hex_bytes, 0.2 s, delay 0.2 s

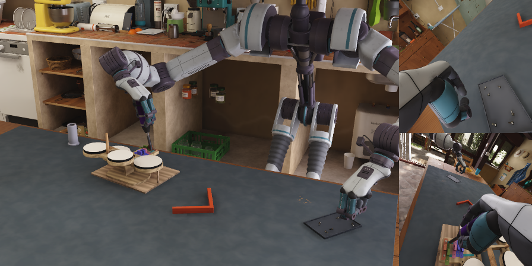R -200 593 1633, 15 99 -1, 60 -10 -79, 25, tips 23 37 153, 33 80 154, 9 83 153. L 444 716 1159, 0 100 0, 78 0 63, 0, tips 24 -44 134, 27 -72 136, 9 -54 93. Base. Camera 1547, 0 37 93, 100 0 0

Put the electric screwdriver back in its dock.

800800800800800800EAE800800800800800800800800800800800800800800800FFF800800800800800800800800800800800800
